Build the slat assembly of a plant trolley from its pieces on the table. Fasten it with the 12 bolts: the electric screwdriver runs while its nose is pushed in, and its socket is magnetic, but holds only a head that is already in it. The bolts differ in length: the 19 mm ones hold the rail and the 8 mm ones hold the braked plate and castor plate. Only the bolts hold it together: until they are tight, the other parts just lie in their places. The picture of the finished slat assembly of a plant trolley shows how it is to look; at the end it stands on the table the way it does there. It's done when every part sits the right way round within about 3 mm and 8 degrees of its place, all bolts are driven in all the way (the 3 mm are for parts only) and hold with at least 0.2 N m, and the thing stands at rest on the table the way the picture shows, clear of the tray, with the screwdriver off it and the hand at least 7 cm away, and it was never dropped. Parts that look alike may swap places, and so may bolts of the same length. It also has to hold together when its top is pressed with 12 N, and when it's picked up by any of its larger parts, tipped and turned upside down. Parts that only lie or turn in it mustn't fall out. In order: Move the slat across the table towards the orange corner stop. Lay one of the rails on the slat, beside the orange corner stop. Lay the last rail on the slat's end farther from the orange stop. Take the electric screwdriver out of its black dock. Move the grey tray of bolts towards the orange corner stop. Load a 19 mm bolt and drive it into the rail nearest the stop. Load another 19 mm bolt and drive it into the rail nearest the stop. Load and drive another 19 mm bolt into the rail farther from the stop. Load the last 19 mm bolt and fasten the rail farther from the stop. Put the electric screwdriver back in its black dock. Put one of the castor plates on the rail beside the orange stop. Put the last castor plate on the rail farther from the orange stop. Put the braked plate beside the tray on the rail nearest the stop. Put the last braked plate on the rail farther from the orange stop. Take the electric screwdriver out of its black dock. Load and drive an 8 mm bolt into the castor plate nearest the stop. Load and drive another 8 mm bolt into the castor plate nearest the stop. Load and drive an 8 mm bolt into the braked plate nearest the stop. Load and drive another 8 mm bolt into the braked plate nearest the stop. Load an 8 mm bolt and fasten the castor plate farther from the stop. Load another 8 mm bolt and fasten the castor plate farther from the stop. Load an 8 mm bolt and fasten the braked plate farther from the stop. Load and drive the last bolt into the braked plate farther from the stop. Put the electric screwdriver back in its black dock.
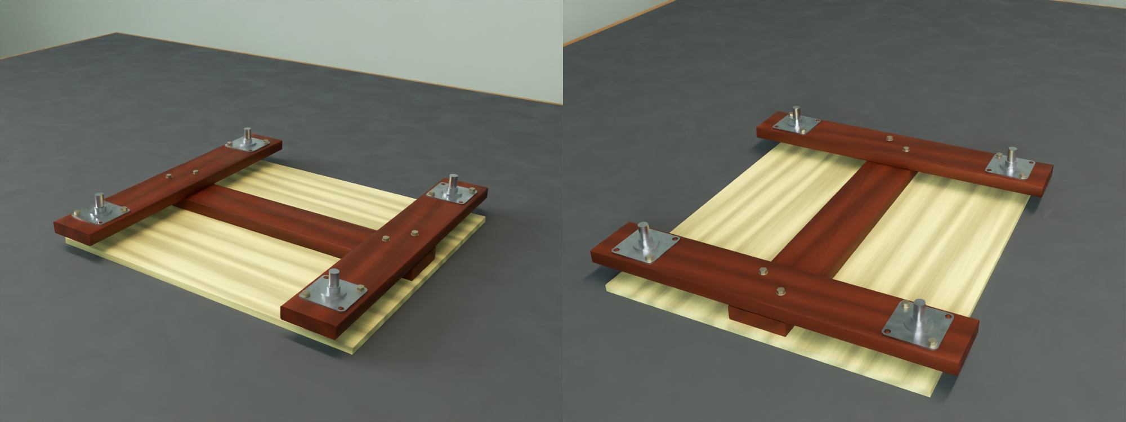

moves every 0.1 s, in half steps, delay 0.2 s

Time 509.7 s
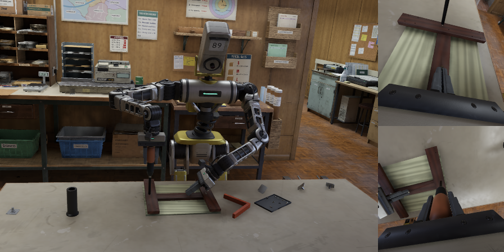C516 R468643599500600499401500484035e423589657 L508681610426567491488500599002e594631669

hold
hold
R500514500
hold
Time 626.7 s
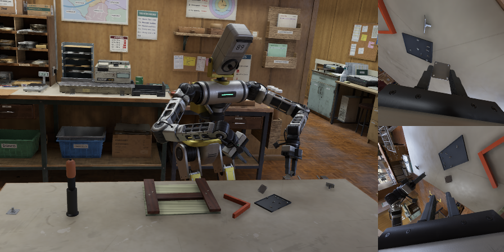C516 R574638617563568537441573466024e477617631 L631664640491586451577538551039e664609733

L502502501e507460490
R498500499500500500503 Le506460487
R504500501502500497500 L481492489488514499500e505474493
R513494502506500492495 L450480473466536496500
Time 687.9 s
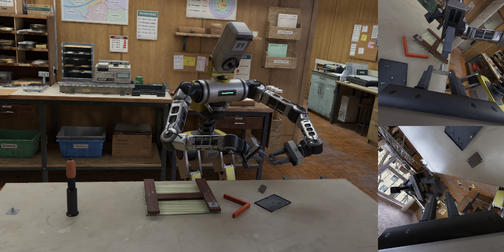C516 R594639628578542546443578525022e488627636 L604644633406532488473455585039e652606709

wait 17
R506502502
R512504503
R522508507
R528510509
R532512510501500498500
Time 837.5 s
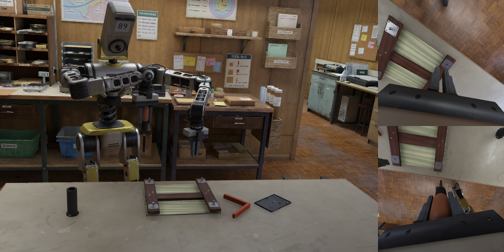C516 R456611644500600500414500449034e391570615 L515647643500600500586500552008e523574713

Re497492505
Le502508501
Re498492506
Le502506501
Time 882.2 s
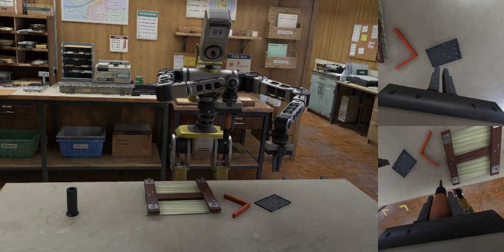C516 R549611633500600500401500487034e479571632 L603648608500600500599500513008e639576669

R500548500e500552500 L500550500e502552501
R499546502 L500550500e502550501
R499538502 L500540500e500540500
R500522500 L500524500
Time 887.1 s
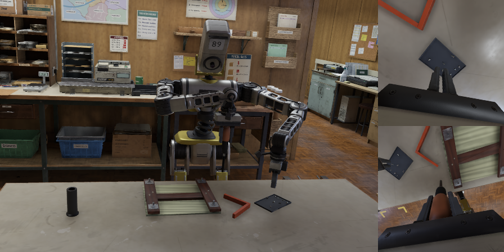C516 R549626633500600500401500487034e478586632 L604666609500600500529500596008e638594669

L501510503500408500500
L499510502498410499500
L499510502500410500500
L502510501500408500500
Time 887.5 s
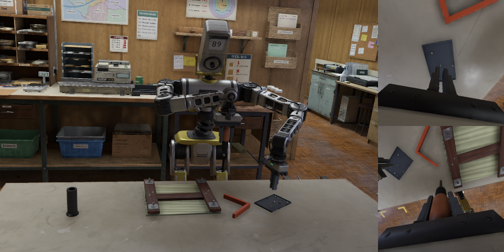C516 R549626633500600500401500487034e478586632 L604668609500600500463499593008e638594669

L502510501500408500500
L501510503500410500500
L502510501500410500500
L503512499500408500500
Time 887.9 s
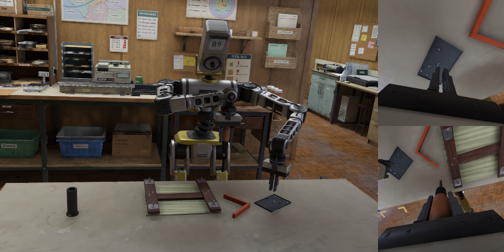C516 R549626633500600500401500487034e478586632 L604671609500600500413500549008e638596670

L501512498500408500500
L501510498500410500500
L502510501500410500500
L502510501500408500500e500502500
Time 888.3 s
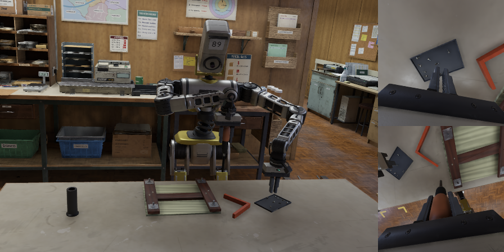C516 R549626633500600500401500487034e478586632 L604673609499600500401499484008e638599670

L502510501500408500500
L503510499500408500500
L502512501501410498500
L500510500500410500500
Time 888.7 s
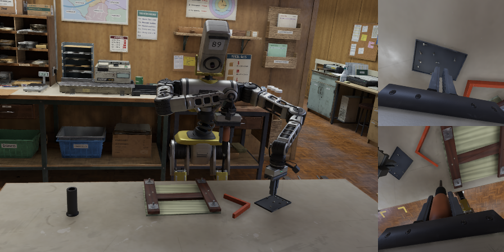C516 R549626633500600500401500487034e478586632 L604675609499600500433499426008e637600670

L499512502500408500500
L500512500500412500500
L501510498500420500500
L500508500500434500500
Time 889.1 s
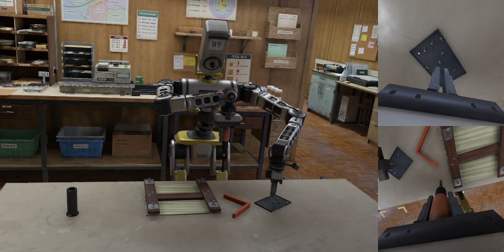C516 R549626633500600500401500487034e478586632 L605678609499600500495500400008e637602671

L500506500500454500500
L500504500500472500500
L500502500500486500500
hold
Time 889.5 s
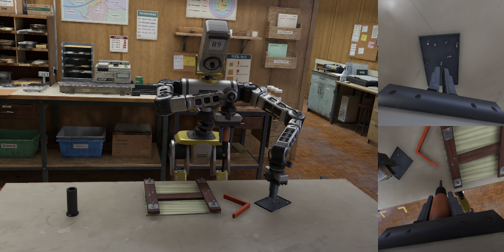C516 R549626633500600500401500487034e478586632 L605680609499600500542500409008e636604671

hold
hold
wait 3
Le499512504
Le498528511
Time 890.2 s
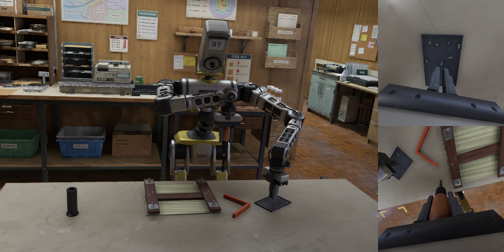C516 R549626633500600500401500487034e478586632 L605680609500600500547500412008e636604671

Le493538514
Le490540515
Le488540514
Le488540514
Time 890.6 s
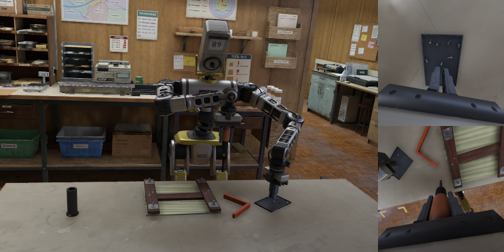C516 R549626633500600500401500487034e478586632 L605680609499600500547500412008e636609673

Le485540511
Le482540512
Le479538513
Le479534510
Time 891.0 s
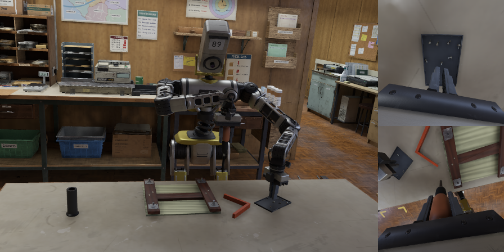C516 R549626633500600500401500487034e478586632 L605680609499600500547500412008e633618675

hold
L500500500
hold
hold
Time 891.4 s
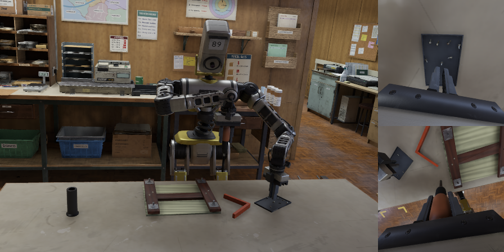C516 R549626633500600500401500487034e478586632 L605680609499600500547500412008e629624677

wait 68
L500502500
L502510501
L501520503
L499528502
L498526499
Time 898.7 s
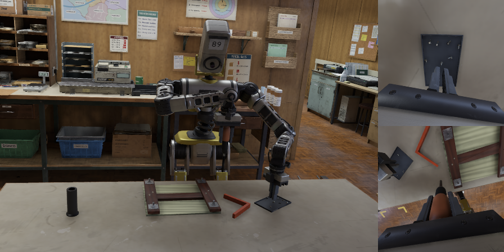C516 R549626633500600500401500487034e478586632 L605681609500600500547500412008e629624677

L498520499
L498514499
L500510500
L502508501
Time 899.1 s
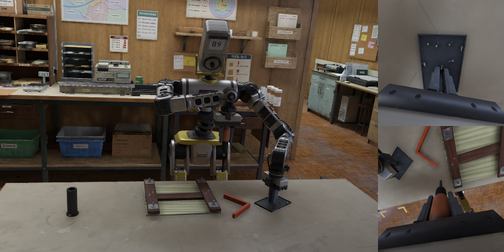C516 R549626633500600500401500487034e478586632 L605686609499600500547500412008e628626678

hold
hold
hold
hold
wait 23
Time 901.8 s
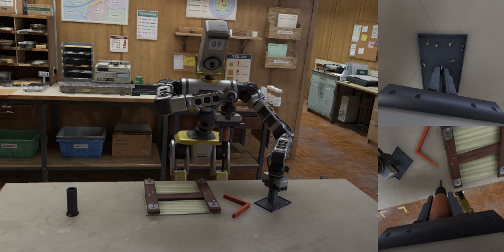C516 R549626633500600500401500487034e478586632 L605686609500600500547500412008e628626677

hold
L502508501500500500492
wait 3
R500500500501500498500 L502506501
R494502501500500493500 L502498501
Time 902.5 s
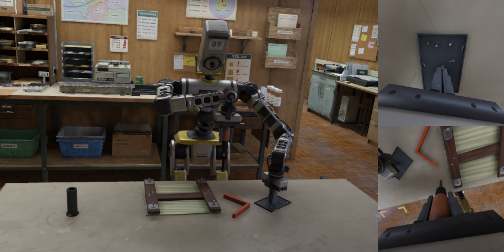C516 R549626633500600500401500487034e478586632 L605686609500600500547500412002e628626677

R486502500500500486500 L498488503500506500500
R474502499504500473500 L491476506499518504500
R465504498506500463500 L482470509497536508500
R453510497505500453500 L472472512495556511500
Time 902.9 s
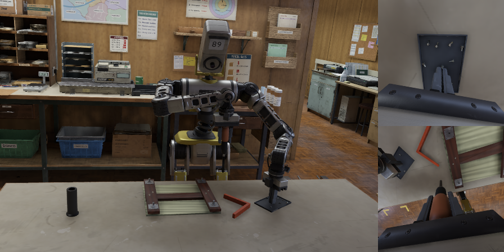C516 R548626633506600500401506487034e474588632 L605685609500600500546500411002e628626678

R450512499505500450500 L463478518493574514500
R453508502505500453500 L458484522492584516500
R463502501504500462500 L458486527489590517500
R474500499502500475500 L458486527483590518500
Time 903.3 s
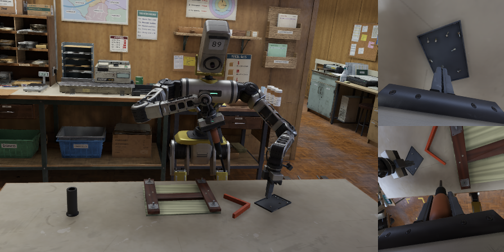C516 R539628633538593504408538488034e450599639 L599680612491600498508498400002e632624680

R484500499501500484500 L458484527480590518500
R493500500 L459484525477590516500
L457484524474590516500
L457486524471588514500
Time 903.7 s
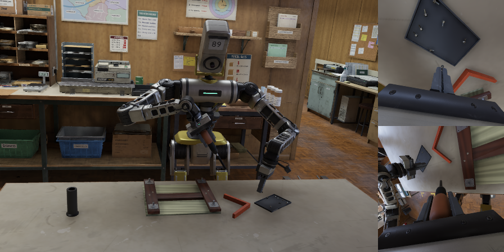C516 R532629633556582506418557489034e435604648 L590676618477597497446485417002e636623684

L455486523468586515500
L454484524465586515500
L455482527463586516500
L456482526458584515500
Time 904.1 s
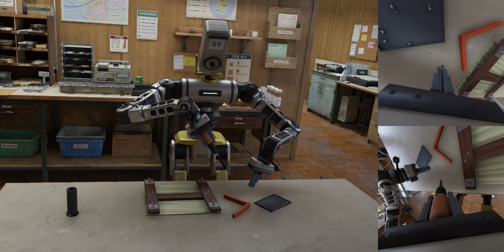C516 R532629633557582506419557489034e434605648 L580673623464593496411465472002e638622687

L459482525457582514500
L458484527452580513500
L458484527449578514500
L456484528448576513500
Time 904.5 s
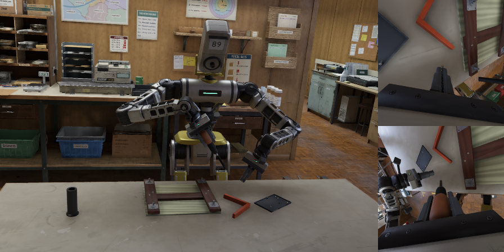C516 R532629633557582506419557489034e434605648 L571669628451587495419457539002e640622690

L456484528448574513500
L459486528450566512500
L465486522456554511500
L477490513468538507500
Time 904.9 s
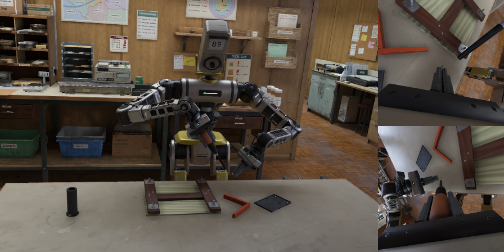C516 R532629633557582506419557489034e434605648 L562666634440580493460477589002e641623693

L488494507481524504500
L495498504491512503500
hold
L500500500
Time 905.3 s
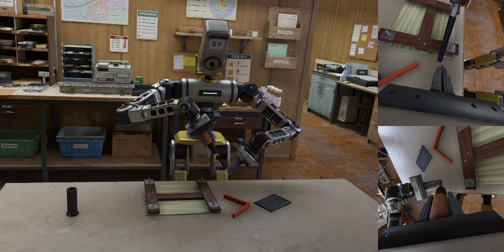C516 R532629633557582506419557489034e434605648 L556664638433574494489499599002e642624694

hold
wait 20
R499498502
R500502510
R503504517
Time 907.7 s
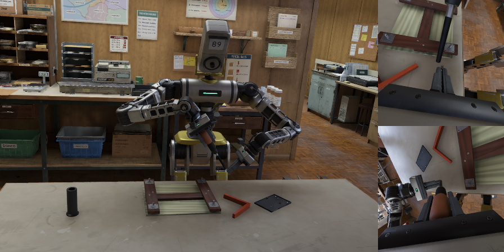C516 R532629633557582506419557489034e434605648 L556664638433574494491500600002e642624695

R504506515
R505508511
R507510507 L500498500
R509510504
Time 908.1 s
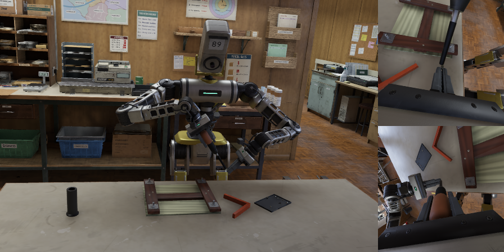C516 R533630635557582506419557489034e434605649 L556664638433574494491500600002e642624695

R509510501
R509514501 L498496499
R509514501 L496494499499500502500
R509512501
